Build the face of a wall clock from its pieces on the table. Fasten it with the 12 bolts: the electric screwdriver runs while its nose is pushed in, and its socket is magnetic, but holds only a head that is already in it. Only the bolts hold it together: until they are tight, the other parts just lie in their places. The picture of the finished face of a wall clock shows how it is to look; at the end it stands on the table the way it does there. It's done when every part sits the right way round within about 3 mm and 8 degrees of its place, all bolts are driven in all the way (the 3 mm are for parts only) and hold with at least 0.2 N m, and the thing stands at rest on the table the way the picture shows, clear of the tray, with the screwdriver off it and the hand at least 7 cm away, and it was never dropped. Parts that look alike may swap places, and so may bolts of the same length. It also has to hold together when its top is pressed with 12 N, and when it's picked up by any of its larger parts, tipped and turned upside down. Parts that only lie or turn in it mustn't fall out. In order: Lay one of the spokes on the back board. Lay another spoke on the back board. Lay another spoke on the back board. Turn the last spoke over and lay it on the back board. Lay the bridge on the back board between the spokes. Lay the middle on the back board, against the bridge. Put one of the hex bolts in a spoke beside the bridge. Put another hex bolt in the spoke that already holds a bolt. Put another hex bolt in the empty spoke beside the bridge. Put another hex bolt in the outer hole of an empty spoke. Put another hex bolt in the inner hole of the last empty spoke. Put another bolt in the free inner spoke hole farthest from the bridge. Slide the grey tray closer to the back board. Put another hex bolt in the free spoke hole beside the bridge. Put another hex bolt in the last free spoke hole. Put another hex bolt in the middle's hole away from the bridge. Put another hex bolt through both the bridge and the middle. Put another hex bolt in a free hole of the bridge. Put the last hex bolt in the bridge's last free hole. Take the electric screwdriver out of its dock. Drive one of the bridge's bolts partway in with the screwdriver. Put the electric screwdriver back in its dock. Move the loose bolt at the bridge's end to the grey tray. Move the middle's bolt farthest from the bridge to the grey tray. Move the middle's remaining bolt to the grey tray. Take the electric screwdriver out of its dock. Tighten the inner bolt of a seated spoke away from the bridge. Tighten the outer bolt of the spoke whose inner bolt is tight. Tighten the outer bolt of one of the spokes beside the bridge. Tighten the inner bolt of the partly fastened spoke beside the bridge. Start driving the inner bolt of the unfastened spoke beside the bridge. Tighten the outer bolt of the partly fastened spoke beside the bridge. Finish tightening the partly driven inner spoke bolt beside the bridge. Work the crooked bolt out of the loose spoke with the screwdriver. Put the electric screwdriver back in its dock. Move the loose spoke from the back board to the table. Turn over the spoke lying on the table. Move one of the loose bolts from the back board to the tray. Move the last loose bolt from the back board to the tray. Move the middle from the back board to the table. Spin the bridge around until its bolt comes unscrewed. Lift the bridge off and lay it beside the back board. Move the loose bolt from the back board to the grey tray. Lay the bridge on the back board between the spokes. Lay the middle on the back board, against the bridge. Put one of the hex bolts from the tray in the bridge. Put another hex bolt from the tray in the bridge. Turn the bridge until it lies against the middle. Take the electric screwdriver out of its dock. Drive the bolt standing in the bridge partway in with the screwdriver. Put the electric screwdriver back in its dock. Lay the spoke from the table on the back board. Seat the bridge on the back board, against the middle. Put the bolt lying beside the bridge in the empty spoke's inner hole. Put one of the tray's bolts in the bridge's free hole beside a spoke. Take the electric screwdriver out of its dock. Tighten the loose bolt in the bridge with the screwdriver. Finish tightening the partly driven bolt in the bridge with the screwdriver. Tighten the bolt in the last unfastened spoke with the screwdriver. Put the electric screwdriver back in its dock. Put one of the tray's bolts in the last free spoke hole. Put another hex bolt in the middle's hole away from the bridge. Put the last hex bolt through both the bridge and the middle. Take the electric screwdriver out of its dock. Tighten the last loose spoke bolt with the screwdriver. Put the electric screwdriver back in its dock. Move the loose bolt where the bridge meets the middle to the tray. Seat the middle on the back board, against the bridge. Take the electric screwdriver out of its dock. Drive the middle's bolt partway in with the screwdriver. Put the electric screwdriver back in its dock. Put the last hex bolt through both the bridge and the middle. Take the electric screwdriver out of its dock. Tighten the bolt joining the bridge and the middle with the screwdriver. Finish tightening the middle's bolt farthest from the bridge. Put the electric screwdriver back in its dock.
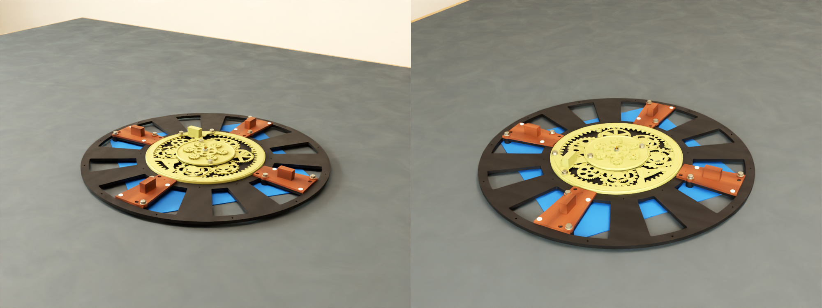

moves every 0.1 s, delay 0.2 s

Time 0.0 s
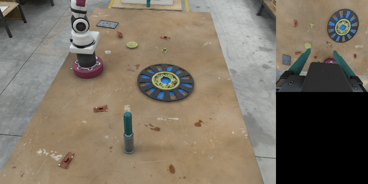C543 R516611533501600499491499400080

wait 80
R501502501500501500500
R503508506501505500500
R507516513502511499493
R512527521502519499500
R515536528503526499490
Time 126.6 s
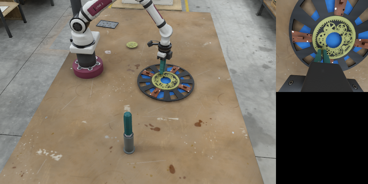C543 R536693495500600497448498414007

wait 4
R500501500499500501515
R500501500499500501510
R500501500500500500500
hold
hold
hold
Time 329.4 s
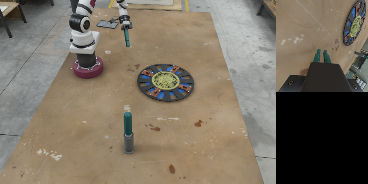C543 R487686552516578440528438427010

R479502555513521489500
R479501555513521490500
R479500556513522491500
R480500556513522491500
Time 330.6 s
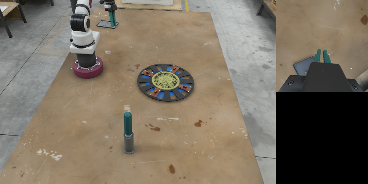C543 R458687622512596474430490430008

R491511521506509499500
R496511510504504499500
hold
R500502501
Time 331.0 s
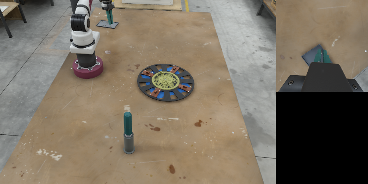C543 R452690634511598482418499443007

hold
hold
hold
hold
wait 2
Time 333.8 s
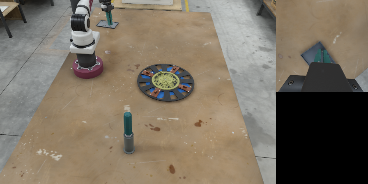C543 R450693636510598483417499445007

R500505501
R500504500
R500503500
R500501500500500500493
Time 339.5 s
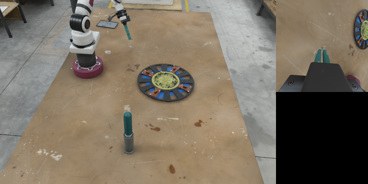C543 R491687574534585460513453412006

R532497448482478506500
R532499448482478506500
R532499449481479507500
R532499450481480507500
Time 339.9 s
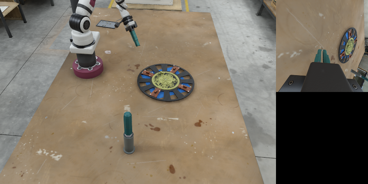C543 R504686553541578453543438434006

R531498450481480508500
R530496450480480508500
R531494450479481508500
R531495451479482509500
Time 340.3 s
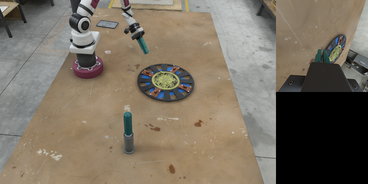C543 R518686533547571448566432467006

R531497450479482510500
R531497450479483510500
R531496450479484510500
R532496450478484510500
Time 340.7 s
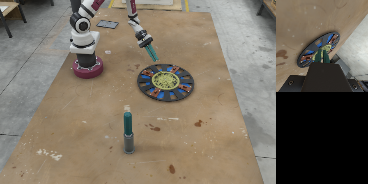C543 R531685512553562442579439506006

R531498450478485511500
R530499450478485511500
R530499450478486511500
R530499452478487511500
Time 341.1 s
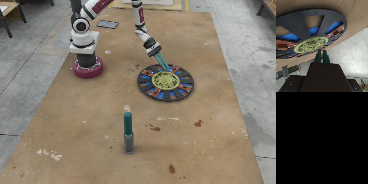C543 R544684492557552437582458539006

R526502460481490510500
R518508472486493507500
R511512483491495504500
R505511493
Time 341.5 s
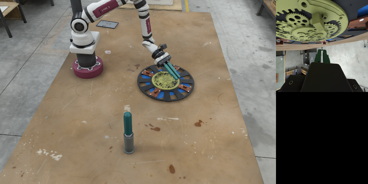C543 R556685473561543433577486562006

R501507498
R500503501
hold
hold
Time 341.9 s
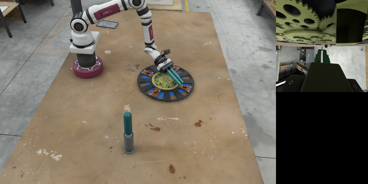C543 R559689469562539433575494566006

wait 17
R500502499500501500500
R500505499
R500505500
hold
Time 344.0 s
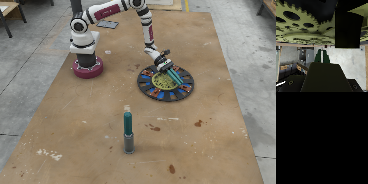C543 R559690469562540432575494566006

hold
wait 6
R500501500
R500503500
R500504500
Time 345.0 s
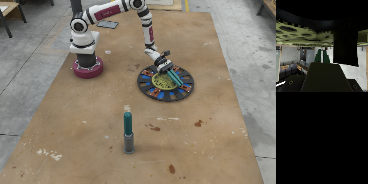C543 R559691469562540432575494565006

R500503500
R500502500
R500502500
R500502500
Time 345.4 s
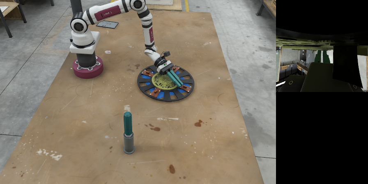C543 R559692469562540432575494565006

hold
R500501500
hold
hold
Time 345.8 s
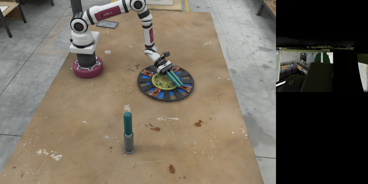C543 R559693469562539432576494565006

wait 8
R500500500
R500499500
hold
hold
hold
hold
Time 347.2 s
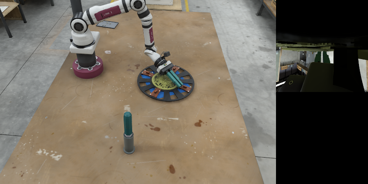C543 R559693469562540432575494565006

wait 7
R501500500500500501500
hold
R501500500500500501500
hold
R500500500
hold
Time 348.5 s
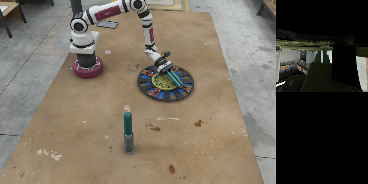C543 R559693469561540432576495565006

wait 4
R500501500
R500502500
hold
hold
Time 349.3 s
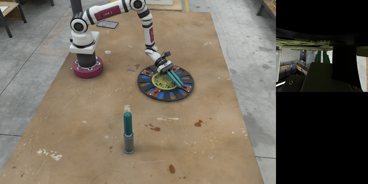C543 R559693469561540432576495565006

hold
hold
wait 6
R500501500
R500499500
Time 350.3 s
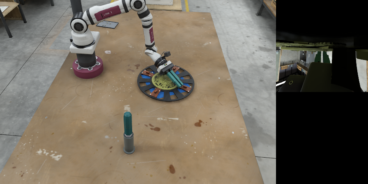C543 R559693469561540432576495565006

hold
hold
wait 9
R499500500501501500500
R499500500501501499500
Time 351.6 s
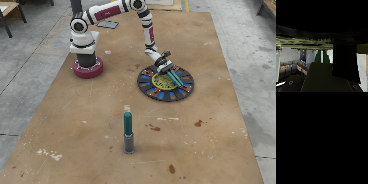C543 R559692469561540432576495565006

hold
hold
hold
hold
hold
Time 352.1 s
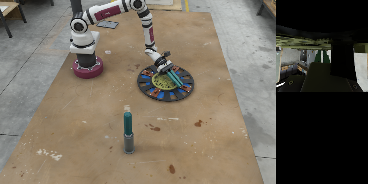C543 R559692469561540432576494565006

hold
hold
hold
hold
R500501500
R500502500
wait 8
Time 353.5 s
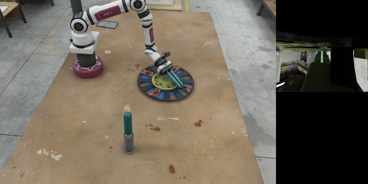C543 R559693469561540432576494565006

hold
R500501500
hold
hold
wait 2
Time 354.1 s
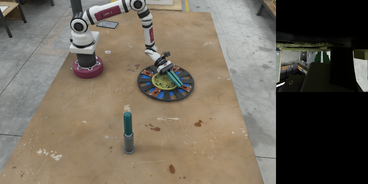C543 R559693469561540432576494565006

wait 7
R500501500500500500509
hold
R500500500
hold
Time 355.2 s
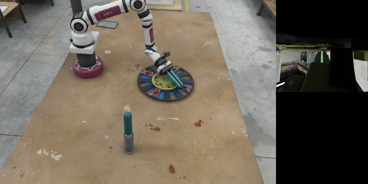C543 R559693469561540432576494565006

R500500500500500500515
R500500500500500500504
R500500500500500500497
hold
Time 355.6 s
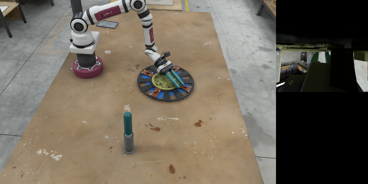C543 R559693469561540432576494565021

hold
R500500500500500500497
R500499500500500500497
R500497500
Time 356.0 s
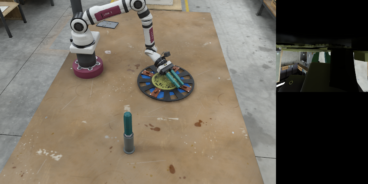C543 R559693469561540432576494565018

R500494500
R500492500500500500497
R500492500
hold
